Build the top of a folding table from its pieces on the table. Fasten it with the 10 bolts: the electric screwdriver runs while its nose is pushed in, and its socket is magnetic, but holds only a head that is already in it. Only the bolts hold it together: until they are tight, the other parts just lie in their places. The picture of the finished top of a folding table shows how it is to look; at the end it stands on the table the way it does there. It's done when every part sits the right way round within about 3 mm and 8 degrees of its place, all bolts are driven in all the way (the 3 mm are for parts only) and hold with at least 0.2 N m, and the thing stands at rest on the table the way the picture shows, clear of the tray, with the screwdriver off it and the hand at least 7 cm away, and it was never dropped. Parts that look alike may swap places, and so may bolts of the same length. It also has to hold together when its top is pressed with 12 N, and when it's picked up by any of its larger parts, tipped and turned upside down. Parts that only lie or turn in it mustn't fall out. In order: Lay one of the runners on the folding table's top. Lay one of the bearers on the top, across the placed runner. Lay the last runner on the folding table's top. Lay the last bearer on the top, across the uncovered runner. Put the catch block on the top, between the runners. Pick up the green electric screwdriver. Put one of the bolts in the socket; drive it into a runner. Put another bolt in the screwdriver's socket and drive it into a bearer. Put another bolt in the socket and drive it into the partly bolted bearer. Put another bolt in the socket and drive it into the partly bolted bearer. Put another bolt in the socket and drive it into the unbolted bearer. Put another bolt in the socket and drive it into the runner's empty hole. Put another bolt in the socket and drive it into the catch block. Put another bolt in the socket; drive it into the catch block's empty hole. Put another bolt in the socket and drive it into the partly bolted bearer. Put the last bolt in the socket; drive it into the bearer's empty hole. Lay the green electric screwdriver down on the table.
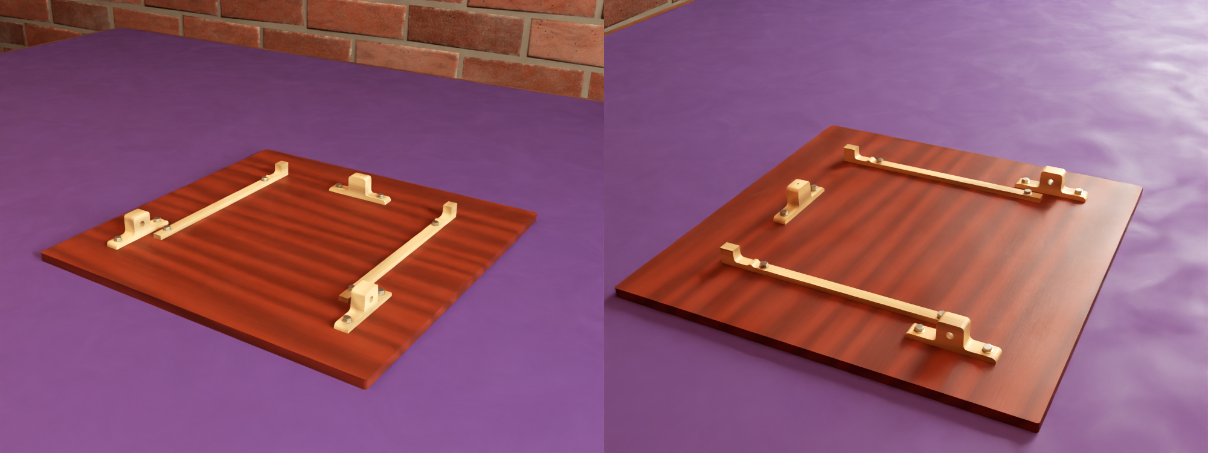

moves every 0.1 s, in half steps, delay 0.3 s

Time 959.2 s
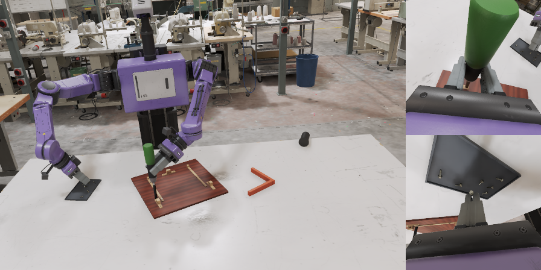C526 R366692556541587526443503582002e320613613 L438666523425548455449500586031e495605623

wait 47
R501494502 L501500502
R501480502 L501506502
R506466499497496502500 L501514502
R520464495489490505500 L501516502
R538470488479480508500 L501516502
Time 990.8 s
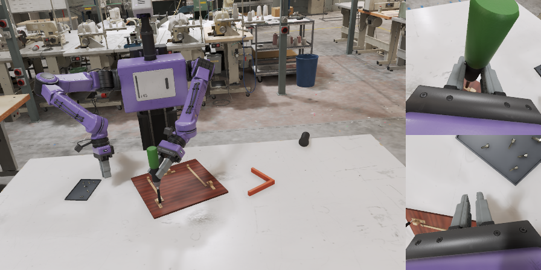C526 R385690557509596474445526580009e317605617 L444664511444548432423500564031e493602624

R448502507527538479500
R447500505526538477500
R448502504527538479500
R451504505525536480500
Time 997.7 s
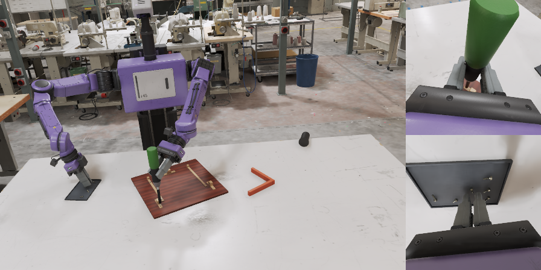C526 R366699558530595499496502600009e310614624 L444664511444548432423500564031e492603623

R501504502
hold
hold
R499502503500500500491
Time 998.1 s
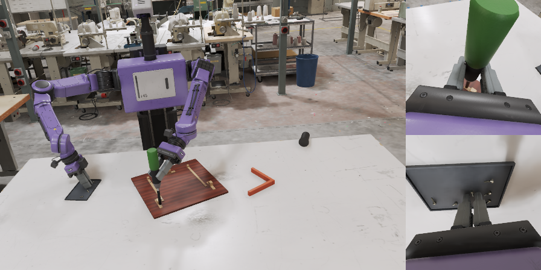C526 R366701558530595499496502600009e310615624 L444666511444548432423500564031e492604623

hold
hold
R499496503
R499490503
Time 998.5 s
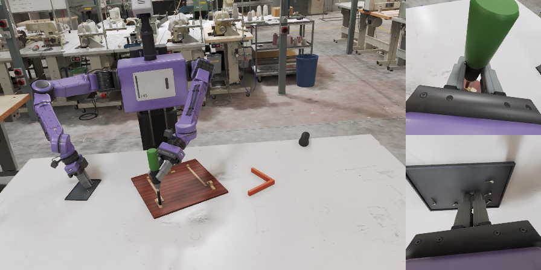C526 R366701558530595499496502600002e310615624 L444666511444548432423500564031e492604623

R498476501
R500464500
R500462500 L501498502
R501466502
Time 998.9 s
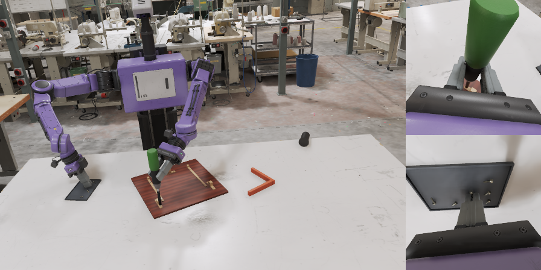C526 R366700558530595499496502600002e309614624 L444666511444548432423500564031e492604623

R501476502
R501486502
hold
hold
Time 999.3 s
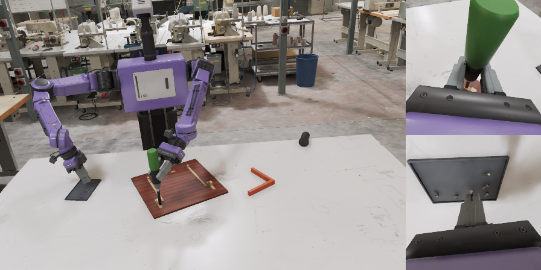C526 R366694558530595499496502600002e309613626 L444666511444548432423500564031e492604623

hold
hold
hold
hold
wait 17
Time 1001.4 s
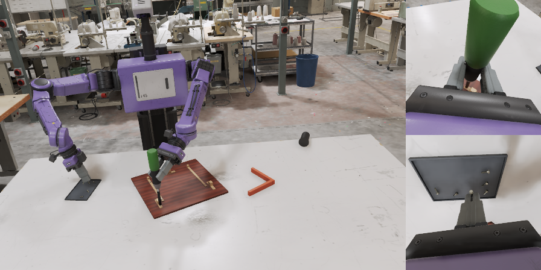C526 R366693558530595499496502600002e308613626 L444666511444548432423500564031e492604623

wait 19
R500490500 L498500501
R503474501498498501500 L499508503
R510464496495494503500 L499514503
R522464491489484509500 L501514502
R536474482483476515500 L501516502
R546486476477468519500
R553496472473464521500
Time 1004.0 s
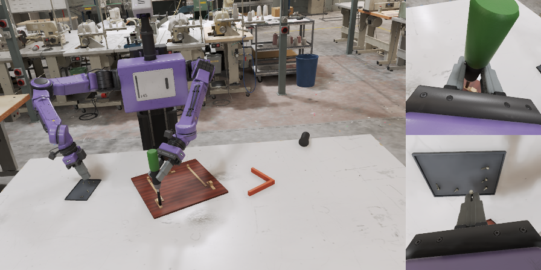C526 R367689558528596498493505600002e309612626 L444667512444548432423501563031e493605623

R555500468472462522500
R557500467472462522500
R557500467472462522500 L500512500
R558500469472462522500
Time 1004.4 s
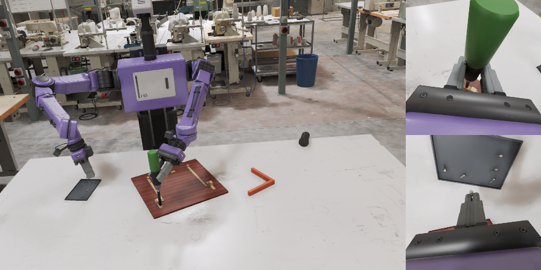C526 R374688554519598489474515595002e313608621 L444667512444547432423500563031e493605623

R558500469472462522500 L499512498
R558500469470462521500 L497512499
R559500470470462521500
R559500470472462522500
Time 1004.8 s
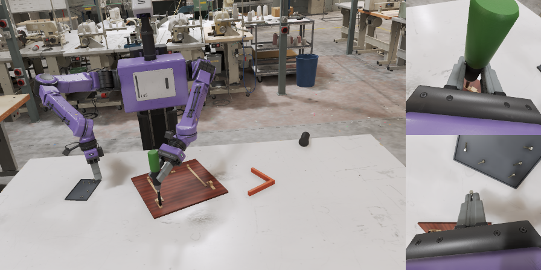C526 R383688550510597478453525585002e320605615 L444667512444547432423500563031e493605623

R559500470472462522500
R559500470472462522500
R561500469472462522500 L499512498
R563500468472462522500
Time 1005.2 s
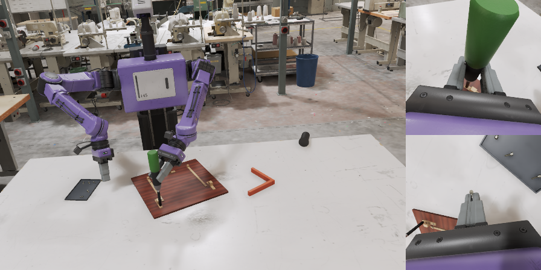C526 R391689545505593465434530569002e328602610 L444667512444548432423500563031e493605623

R562498466472462522500
R563498468472462522500 L497512499
R563496468472462522500
R563496468470462521500 L497512499
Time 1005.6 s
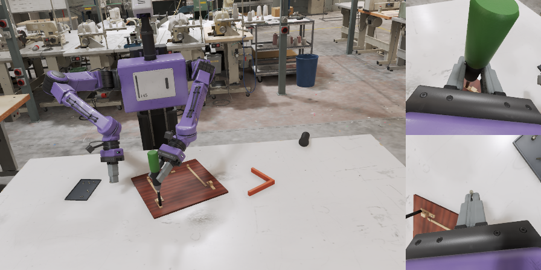C526 R402689539502587450416529546002e337600605 L444668511444548432423500563031e493606623

R563498468470462521500 L497514499
R563498468472462522500
R561498469472462522500
R562498471472462522500
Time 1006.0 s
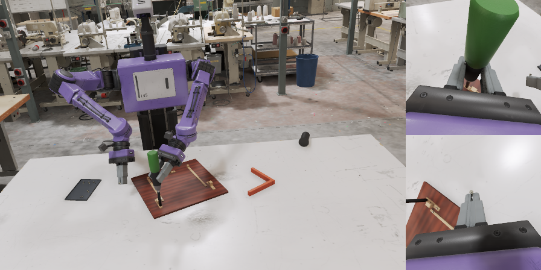C526 R411688534504578438406524524002e346600602 L444668512445548432423501563031e493606623

R562498471472462522500
R563498473472462522500
R565498472473462521500
R560504472475464520500
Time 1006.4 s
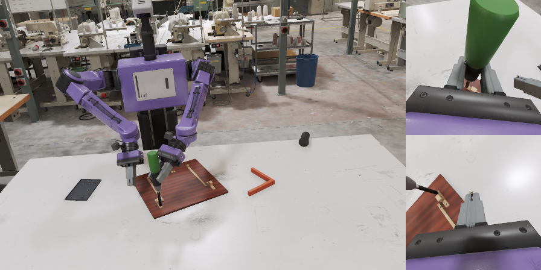C526 R419688530508570429401516504002e355600600 L444668512445548432423501563031e493606623

R552516477477468516500
R539532483482476513500
R524550490
R513560494495492503500
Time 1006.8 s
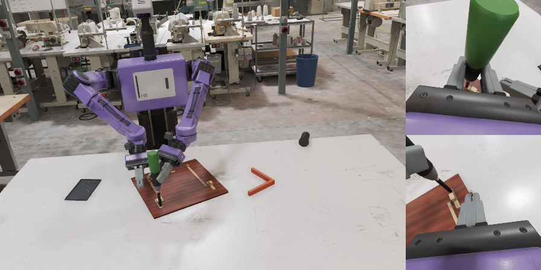C526 R428688526515561422401503483002e362602598 L444668511445548432423500563031e493606623

R506554499
R502542499
R502532499
R502524499
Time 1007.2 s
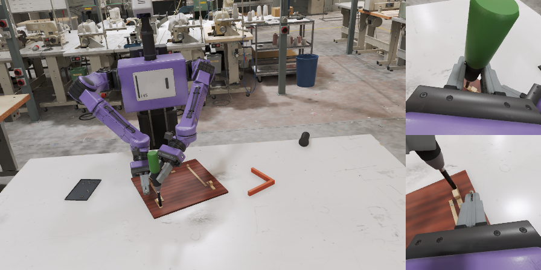C526 R431696524518558420403499477002e366608597 L444668511445548431422500563031e493606623

R501516497
hold
hold
L499512498
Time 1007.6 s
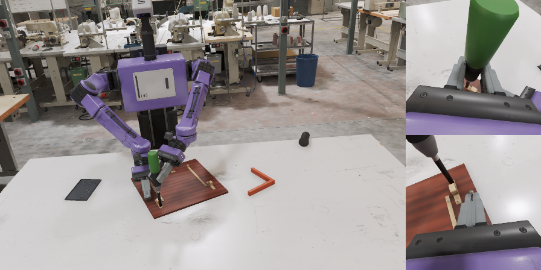C526 R431699524519557420403499477002e367611597 L444668512445547432423501563031e493606623

hold
hold
hold
hold
hold
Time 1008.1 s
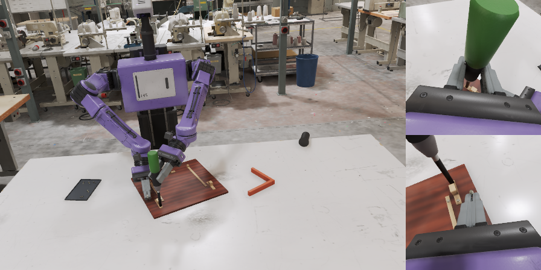C526 R431699524519557420403499477002e367611597 L444668512445547432423501563031e493606623

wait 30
L499510498
L499506498500496500500
L499494498500494500500
L499480498
R499504498 L500464500
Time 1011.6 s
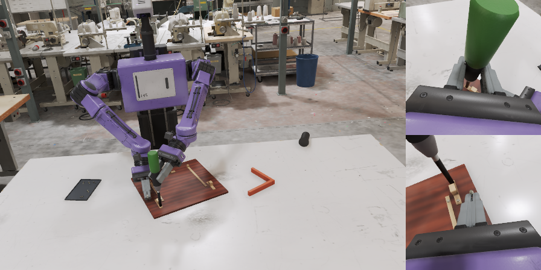C526 R431699524519557420403499477002e367611597 L444668512445547431422501563031e493606623

R499492498 L498444501
R499480498 L499434503
R500468500 L499444503
R499466503 L501456502
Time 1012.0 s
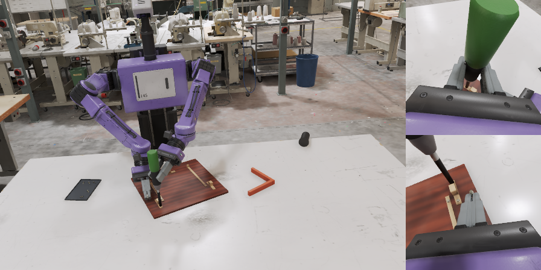C526 R431699524519557420403500477002e366611597 L444665511446548430421501561031e493602624

R499476503 L499472503e486480504
hold
hold
hold
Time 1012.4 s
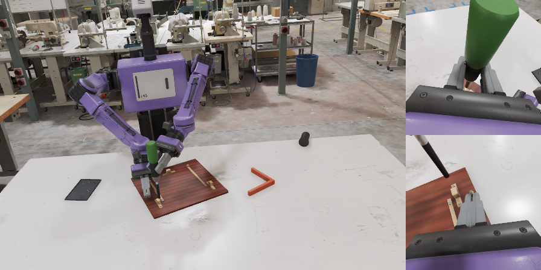C526 R431695524519558421403500477002e365608597 L444656512446548430421500561031e492596625

L501496502500500500500
L501496502
hold
hold
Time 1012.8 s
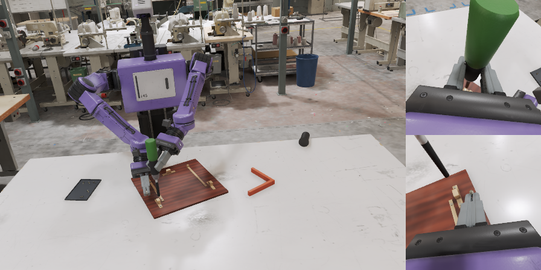C526 R431695524519558421403500477002e365608597 L444656512446548430421500561031e491596625

hold
hold
hold
hold
hold
